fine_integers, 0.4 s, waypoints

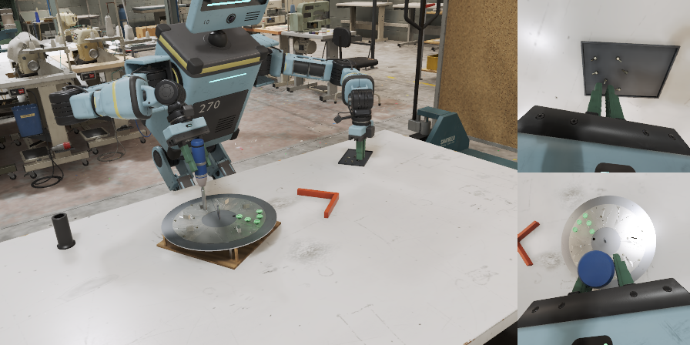R 516 -387 187, 50 -1 -86, 0 -100 1, 34. L 563 270 27, 1 0 -100, -22 98 0, 9. Base. Camera 1489 -1026 645, -69 60 -39, 67 74 -6
51631,-38738,18704,30278,-2,8182,3399,56325,27047,2688,-3394,31142,5,857,0,0,0

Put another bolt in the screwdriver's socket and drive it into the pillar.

51640,-38733,18636,30329,-32,8158,0,56332,27061,2697,-3395,31142,1,929,-7,4,0
